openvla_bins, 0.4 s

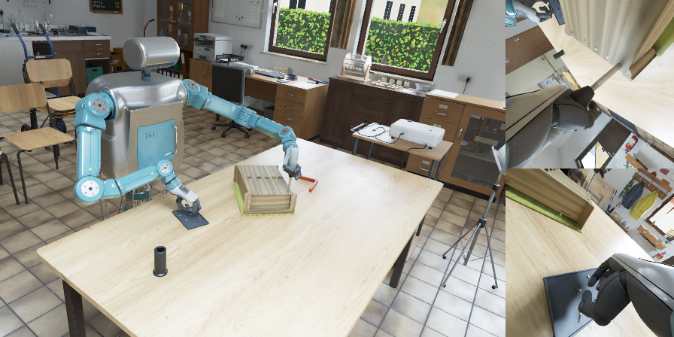R -264 185 1552, -7 87 49, 95 21 -23, 3, tips 18 34 107, 18 60 108, 7 43 74. L 209 28 1554, 67 59 -45, 74 -46 49, 0, tips 37 -65 102, 20 -34 72, 6 -34 71. Base. Camera 841, 10 -91 -40

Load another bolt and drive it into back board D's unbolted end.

128 128 128 128 128 128 7 128 128 128 128 128 128 128 128 128 129 122 125 128 128 128 0 128 128 128 128 128 128 127 128 129 128 128 128
